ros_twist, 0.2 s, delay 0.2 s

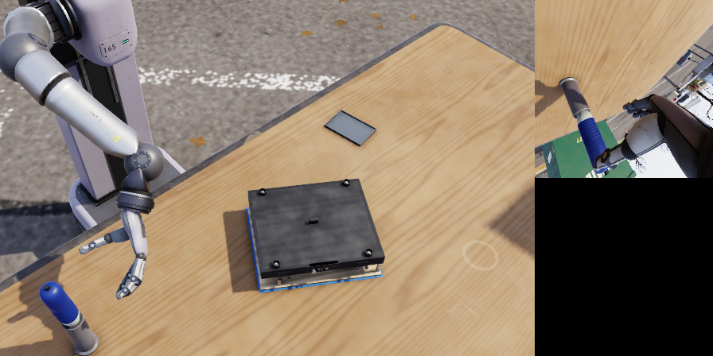R 653 -353 949, -4 -95 -32, 88 11 -45, 81, tips 13 -10 103, 18 86 105, 3 89 105, -11 90 102. Base. Camera 1202 -473 1788, -48 43 -77, 66 75 1

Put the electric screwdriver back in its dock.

finished: true
